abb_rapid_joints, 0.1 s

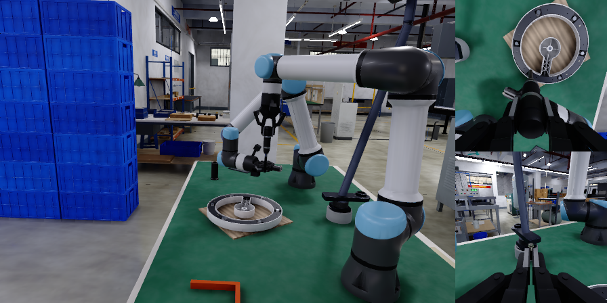R joints 6 21 116 47 54 0, 255 -122 175, -87 50 0, 50 87 0, 3. L joints 48 3 86 89 91 -42, 312 -49 358, 2 0 -100, 100 1 2, 29. Camera 462 1150 542, 1 -97 -23, -100 -2 3
T_ROB_R: MoveAbsJ [6.1,21.0,115.6,46.6,54.1,-0.2], vmax, fine, tool0;
T_ROB_R: g_MoveTo 2.6;
T_ROB_L: MoveAbsJ [47.6,3.0,85.7,89.4,90.9,-42.1], vmax, fine, tool0;
T_ROB_L: g_MoveTo 29.3;

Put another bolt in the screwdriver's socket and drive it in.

T_ROB_R: g_MoveTo 3.0;
T_ROB_L: MoveAbsJ [52.7,4.9,80.4,85.8,90.6,-37.0], vmax, fine, tool0;
T_ROB_L: g_MoveTo 0.1;
